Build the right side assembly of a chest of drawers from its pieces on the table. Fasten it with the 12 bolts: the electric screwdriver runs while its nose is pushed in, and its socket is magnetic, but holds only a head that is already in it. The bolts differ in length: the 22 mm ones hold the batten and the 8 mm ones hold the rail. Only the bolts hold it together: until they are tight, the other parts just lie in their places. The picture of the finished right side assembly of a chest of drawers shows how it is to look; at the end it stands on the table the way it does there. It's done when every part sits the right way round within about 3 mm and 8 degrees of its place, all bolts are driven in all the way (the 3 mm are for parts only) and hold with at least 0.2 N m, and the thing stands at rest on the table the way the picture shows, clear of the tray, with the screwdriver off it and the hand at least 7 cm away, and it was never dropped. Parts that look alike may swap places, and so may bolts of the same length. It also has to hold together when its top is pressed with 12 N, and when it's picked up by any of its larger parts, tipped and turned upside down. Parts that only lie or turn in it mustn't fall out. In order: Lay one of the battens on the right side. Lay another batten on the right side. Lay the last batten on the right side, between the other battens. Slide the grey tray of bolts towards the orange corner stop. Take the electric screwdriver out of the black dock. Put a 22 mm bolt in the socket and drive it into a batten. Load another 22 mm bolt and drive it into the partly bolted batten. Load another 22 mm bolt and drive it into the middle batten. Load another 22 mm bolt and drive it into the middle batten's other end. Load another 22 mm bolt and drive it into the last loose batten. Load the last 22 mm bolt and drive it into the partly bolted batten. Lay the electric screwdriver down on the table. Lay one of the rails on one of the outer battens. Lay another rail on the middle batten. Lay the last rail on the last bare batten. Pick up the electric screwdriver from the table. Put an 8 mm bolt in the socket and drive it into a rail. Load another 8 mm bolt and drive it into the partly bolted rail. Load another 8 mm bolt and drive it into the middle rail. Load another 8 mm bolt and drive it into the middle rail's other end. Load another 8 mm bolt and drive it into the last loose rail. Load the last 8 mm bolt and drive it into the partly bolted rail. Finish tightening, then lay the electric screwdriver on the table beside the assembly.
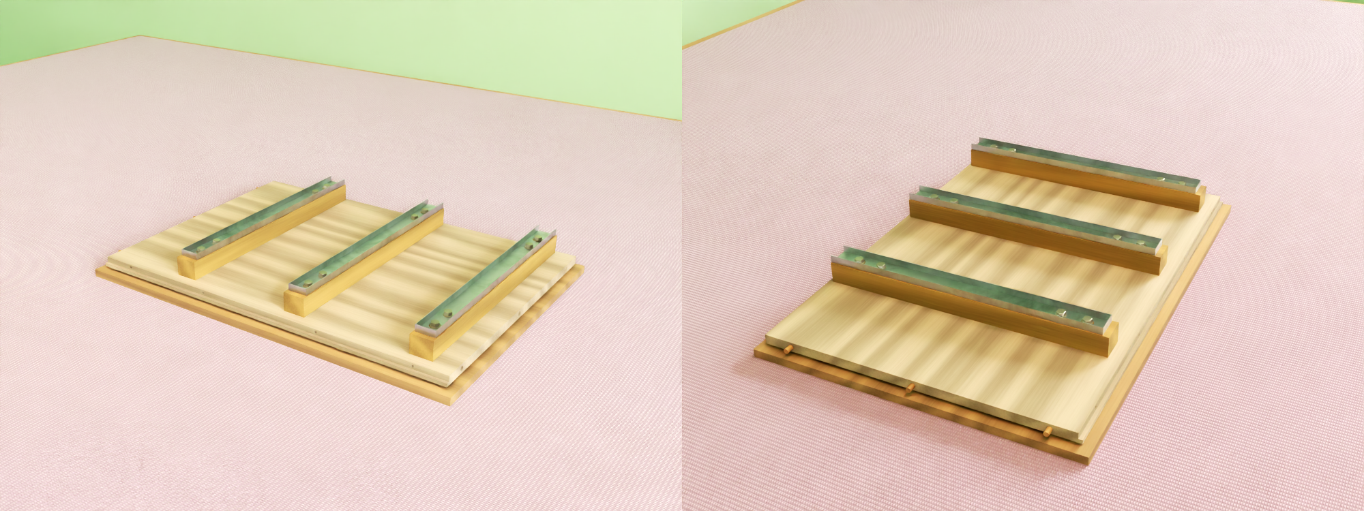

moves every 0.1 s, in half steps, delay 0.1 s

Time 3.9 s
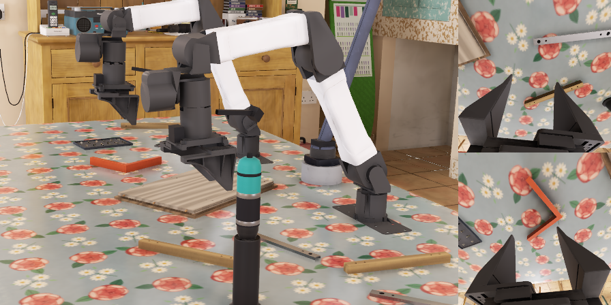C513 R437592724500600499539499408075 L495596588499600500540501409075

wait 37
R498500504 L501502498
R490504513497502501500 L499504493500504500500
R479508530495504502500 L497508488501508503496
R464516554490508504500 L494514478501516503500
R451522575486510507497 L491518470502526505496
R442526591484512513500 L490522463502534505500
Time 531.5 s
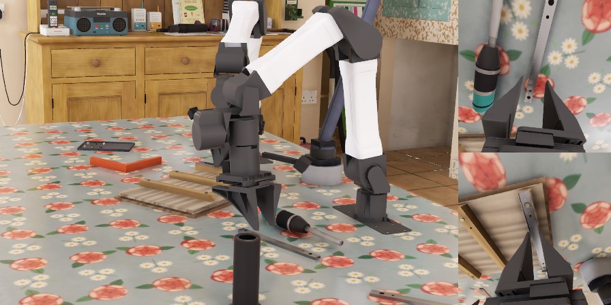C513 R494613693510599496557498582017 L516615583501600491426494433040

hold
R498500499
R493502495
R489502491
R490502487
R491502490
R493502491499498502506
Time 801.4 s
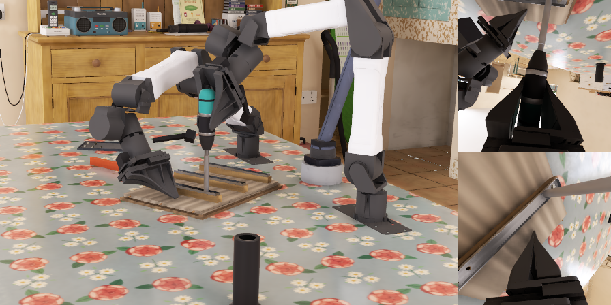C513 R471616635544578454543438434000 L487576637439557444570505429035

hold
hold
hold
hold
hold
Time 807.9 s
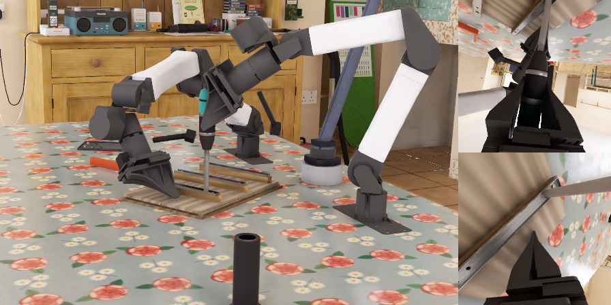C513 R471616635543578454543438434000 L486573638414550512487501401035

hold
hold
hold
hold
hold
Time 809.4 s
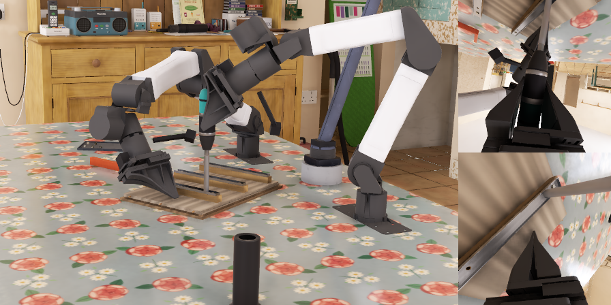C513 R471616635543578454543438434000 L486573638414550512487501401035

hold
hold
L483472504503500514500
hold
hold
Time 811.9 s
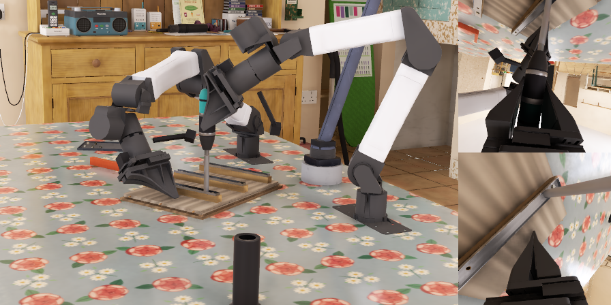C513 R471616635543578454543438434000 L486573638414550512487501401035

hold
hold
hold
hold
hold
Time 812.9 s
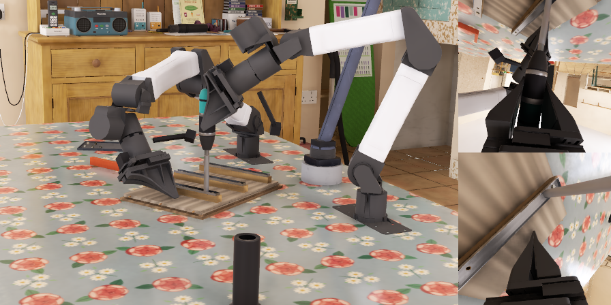C513 R471616635543578454543438434000 L486573638414550512487501401035

L487478501502498510500
L489484500501498507500
L492490499500498504500
L494498498499500502500
L500504496500500500500
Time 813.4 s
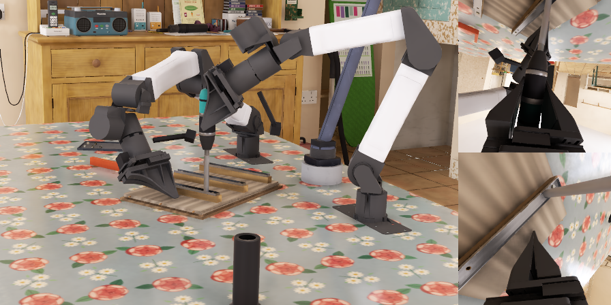C513 R471616635543578454543438434000 L486574638414550512487501401035

L504510495499500497500
L508516497498500495500
L510520496497500492500
L510522496
L511522494
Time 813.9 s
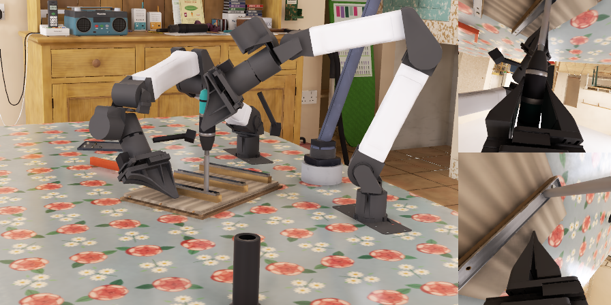C513 R471616635543578454543438434000 L486574638415551512486501401035

L511524494
L511524494498500490500
L511524494496500490500
L513524495
L513526495
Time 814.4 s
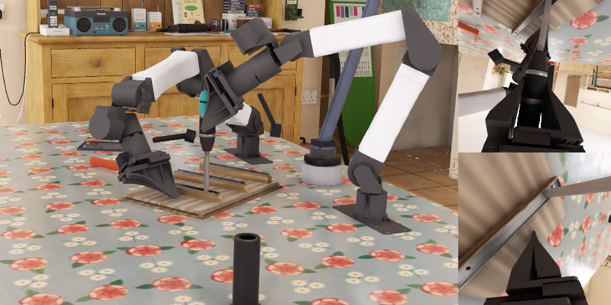C513 R471616635543578454543438434000 L486575638415551512487502401035

L515526495
hold
L515526495
hold
L514526493
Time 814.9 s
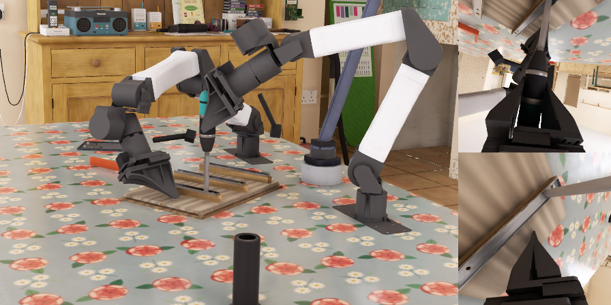C513 R471616635543578454543438434000 L486575638415550513486501401035

L514526493497498488500
hold
hold
hold
hold
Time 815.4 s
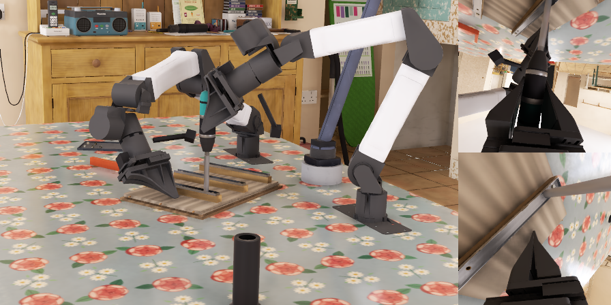C513 R471616635543578454543438434000 L486575638415551513486501401035

hold
hold
hold
hold
hold
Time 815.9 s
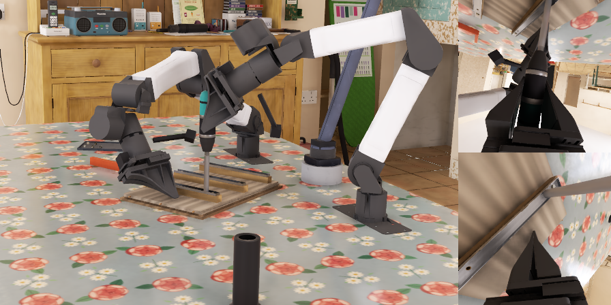C513 R471616635543578454543438434000 L486575638415551513486501401035

hold
hold
hold
hold
hold
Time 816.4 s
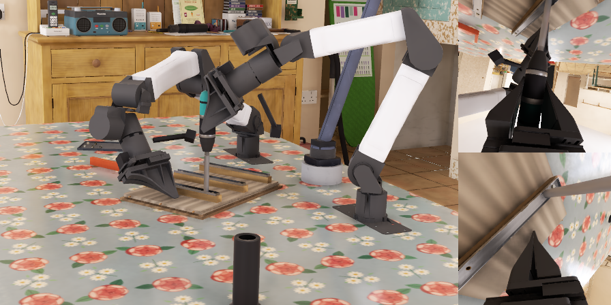C513 R471616635543578454543438434000 L486575638415551513486501401035

hold
hold
hold
hold
hold
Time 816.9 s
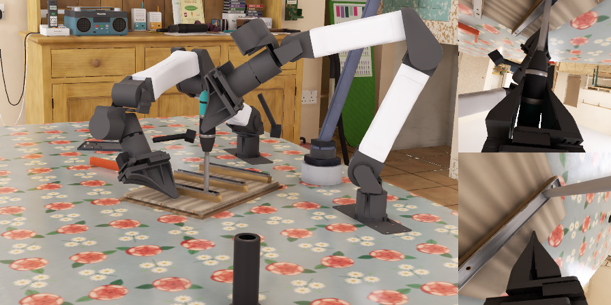C513 R471616635543578454543438434000 L486575638415551513486501401035

hold
hold
hold
hold
hold
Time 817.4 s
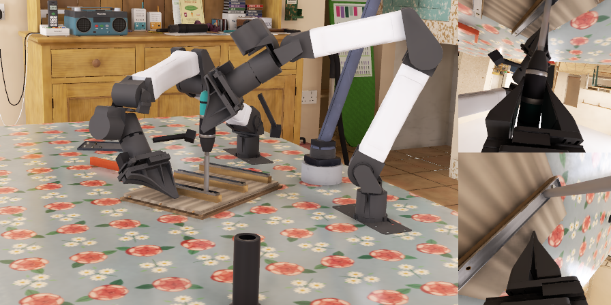C513 R471616635543578454543438434000 L486575638415551513486501401035

hold
hold
hold
hold
hold
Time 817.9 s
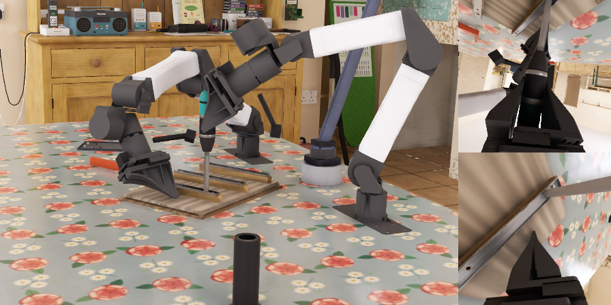C513 R471616635543578454543438434000 L486575638415551513486501401035

hold
hold
hold
hold
hold
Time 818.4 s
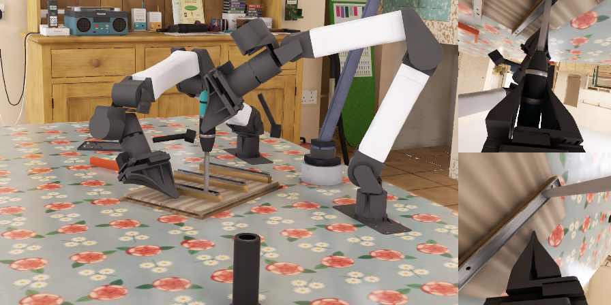C513 R471616635543578454543438434000 L486575638415551513486501401035

hold
hold
hold
hold
hold
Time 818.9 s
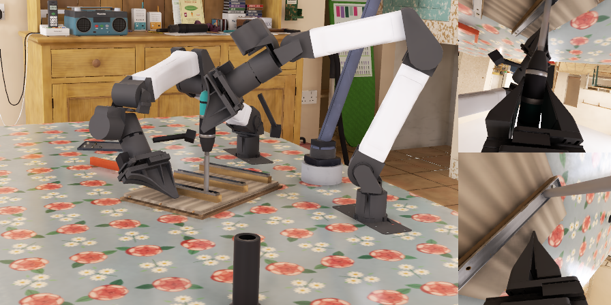C513 R471616635543578454543438434000 L486575638415551513486501401035

hold
hold
hold
hold
hold
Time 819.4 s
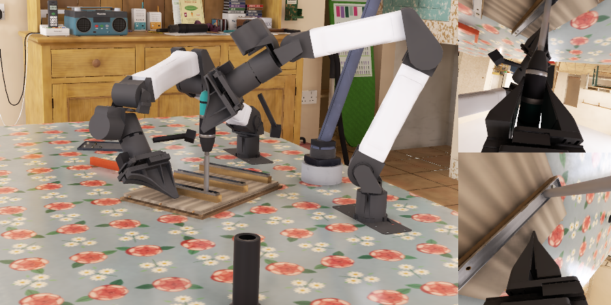C513 R471616635543578454543438434000 L486575638415551513486501401035

hold
hold
hold
hold
hold
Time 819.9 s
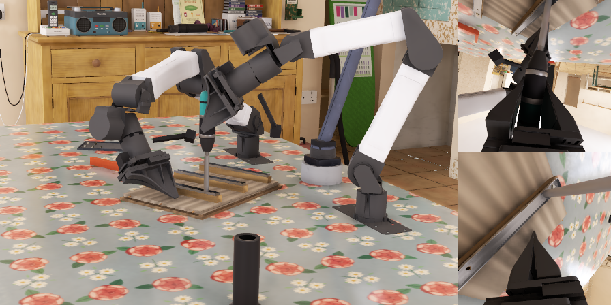C513 R471616635543578454543438434000 L486575638415551513486501401035

hold
hold
hold
hold
hold
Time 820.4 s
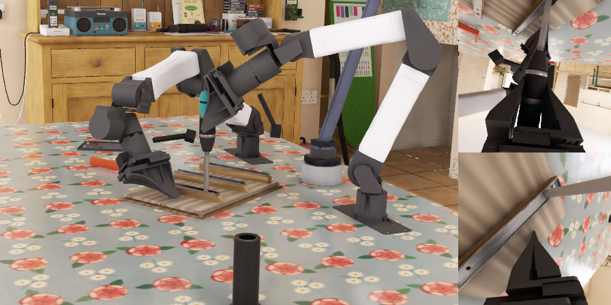C513 R471616635543578454543438434000 L486575638415551513486501401035

hold
hold
L510518496496498490500
L506510496496498494500
L502500496499498497500
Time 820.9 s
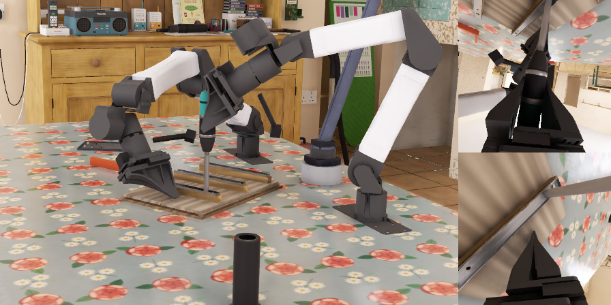C513 R471616635543578454543438434000 L486575639415551513486501401035

L497492497499498502500
L493484497500498504500
L487478499501498509500
L483470499502498512500
L478464501502498516500
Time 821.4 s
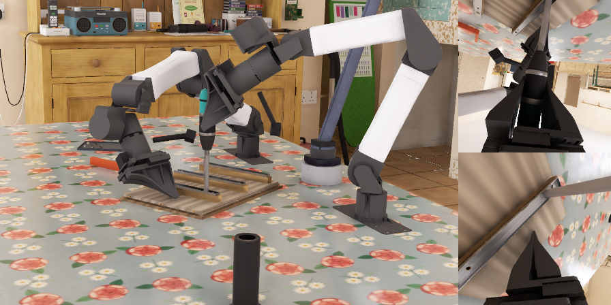C513 R471616635543578454543438434000 L486574638414550512486501401035

L475458502503498519500
L472452503504498521500
L471444503505496524500
L466438503506496527500
L464434502505496528500
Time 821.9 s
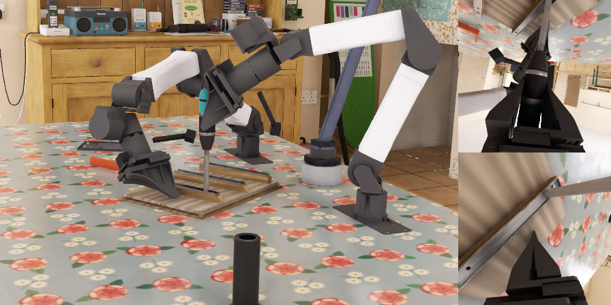C513 R471616635543578454543438434000 L486573639414550512486501401035

L464430502506496531500
L464428504
hold
hold
hold
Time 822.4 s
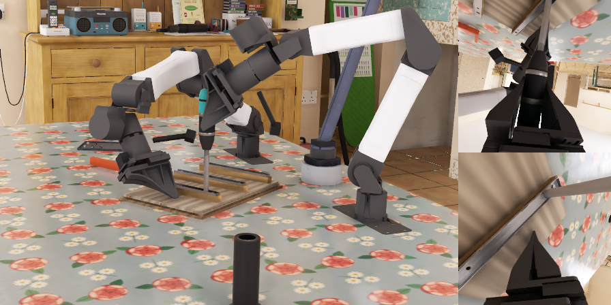C513 R471616635543578454543438434000 L486573639414550512486501401035

hold
hold
hold
hold
hold
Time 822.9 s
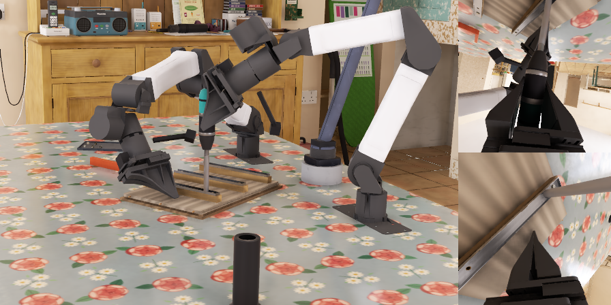C513 R471616635543578454543438434000 L486573639414550512486501401035

hold
hold
hold
hold
hold
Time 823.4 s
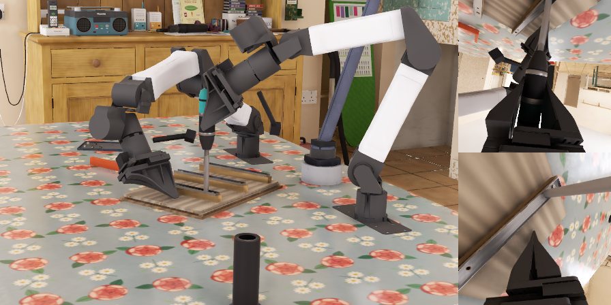C513 R471616635543578454543438434000 L486573639414550512486501401035

hold
hold
hold
hold
hold
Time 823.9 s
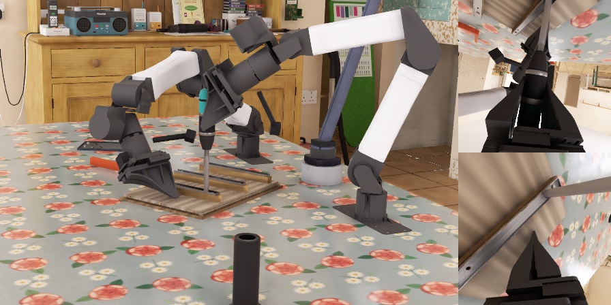C513 R471616635543578454543438434000 L486573639414550512486501401035

hold
hold
hold
hold
hold
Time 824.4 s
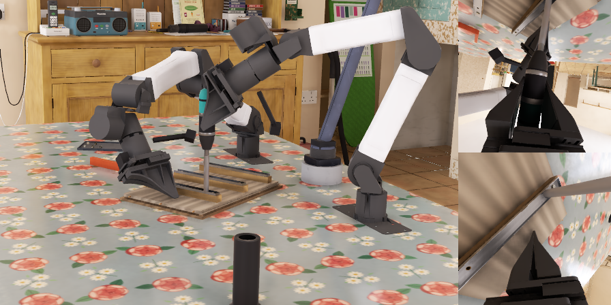C513 R471616635543578454543438434000 L486573639414550512486501401035

hold
hold
hold
hold
hold
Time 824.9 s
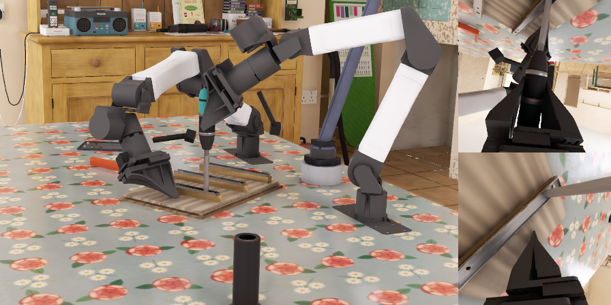C513 R471616635543578454543438434000 L486573639414550512486501401035

hold
hold
hold
hold
hold
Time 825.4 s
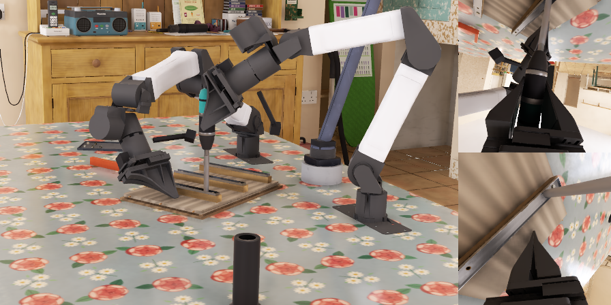C513 R471616635543578454543438434000 L486573639414550512486501401035

hold
hold
hold
hold
hold
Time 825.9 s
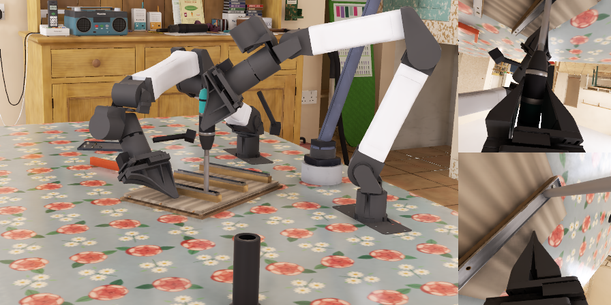C513 R471616635543578454543438434000 L486573639414550512486501401035

hold
hold
hold
hold
hold
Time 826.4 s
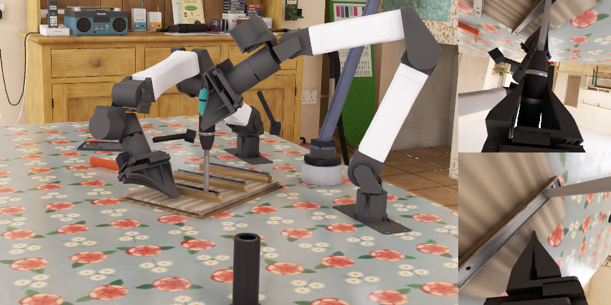C513 R471616635543578454543438434000 L486573639414550512486501401035

hold
hold
hold
hold
hold
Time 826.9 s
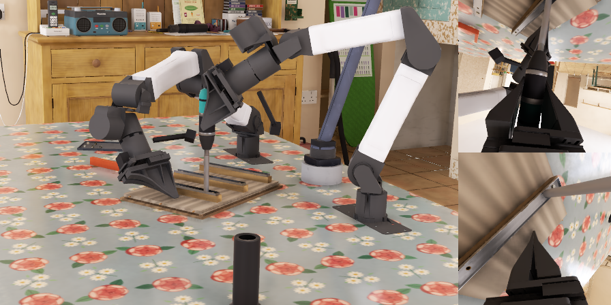C513 R471616635543578454543438434000 L486573639414550512486501401035

hold
hold
hold
hold
hold
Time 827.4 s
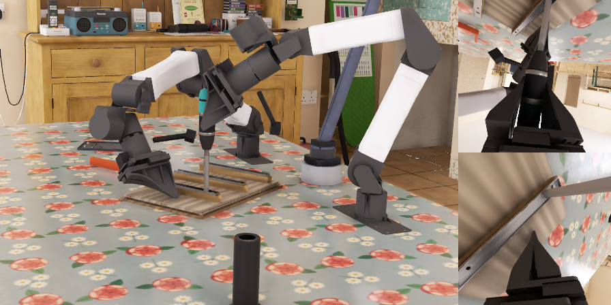C513 R471616635543578454543438434000 L486573639414550512486501401035

hold
hold
hold
hold
R471548522517500520500
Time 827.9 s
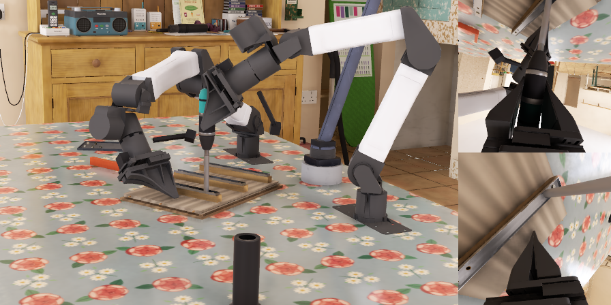C513 R471616635543578454543438434000 L486573639414550512486501401035

R470550524518498523500
R468554525520498524500
R467556527
R467556527520498526500
hold
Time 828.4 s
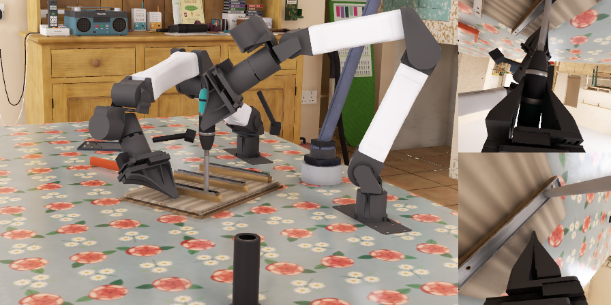C513 R471616635544578455542438434000 L486573639414550512486500401035

hold
hold
hold
hold
hold
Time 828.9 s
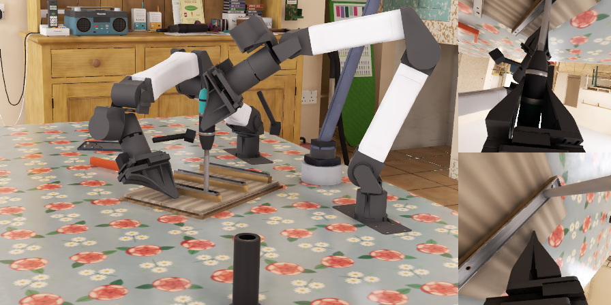C513 R471616635544578455542438434000 L486573639414550512486500401035

R467554527
hold
L463428506
L462426508507498534500
L462424508
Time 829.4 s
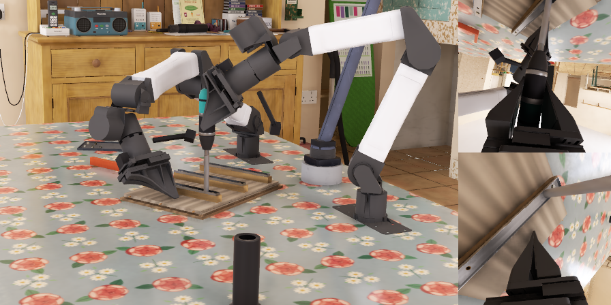C513 R471616635544578455542438434000 L486573639414550512486500401035

L462422508
L459420509509498536500
L459416509
L457414508
L456414507510498539500
